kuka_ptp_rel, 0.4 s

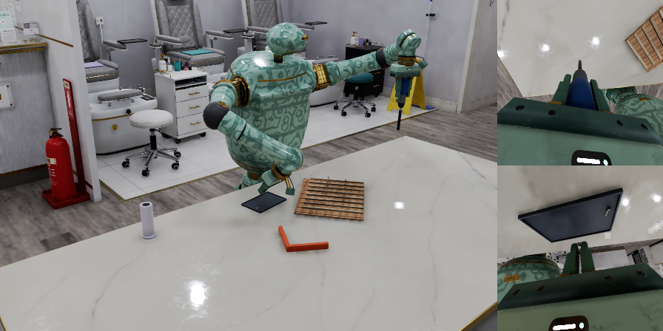R joints 107 46 -123 101 -99 109 2, 366 -282 54, -65 -7 -76, 14 -99 -3, 6. L joints 130 64 -92 101 164 -143 77, 465 359 333, 0 0 -100, -33 -94 0, 34. Torso joints 238. Base. Camera 1645 -1312 816, -74 56 -38, 60 80 0

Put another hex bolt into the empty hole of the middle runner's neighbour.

R: PTP_REL {A1 -2.53, A2 -1.05, A3 8.66, A4 -4.80, A5 6.50, A6 -7.85, A7 -30.12}
R: GRIP(0.1)
L: PTP_REL {A1 0.04, A2 -0.02, A3 -0.02, A4 0.03, A5 0.03, A6 -0.01, A7 0.05}
L: GRIP(0.0)
